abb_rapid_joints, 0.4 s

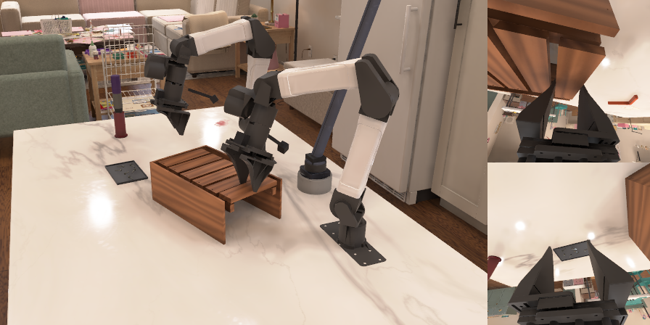R joints 0 -7 109 63 90 0, 322 -300 887, 26 0 -97, 0 100 0, 62. L joints 46 -12 116 64 116 63, 262 146 881, 45 16 -88, -33 94 0, 42. Camera 699 1231 1443, -33 -86 -40, -93 36 0
T_ROB_R: MoveAbsJ [0.0,-6.8,108.9,62.8,89.8,0.0], vmax, fine, tool0;
T_ROB_R: g_MoveTo 62.4;
T_ROB_L: MoveAbsJ [46.1,-12.0,115.6,63.8,115.9,62.6], vmax, fine, tool0;
T_ROB_L: g_MoveTo 42.4;

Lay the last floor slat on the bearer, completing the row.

T_ROB_L: MoveAbsJ [46.1,-11.8,116.2,63.2,115.9,62.7], vmax, fine, tool0;
T_ROB_L: g_MoveTo 32.4;
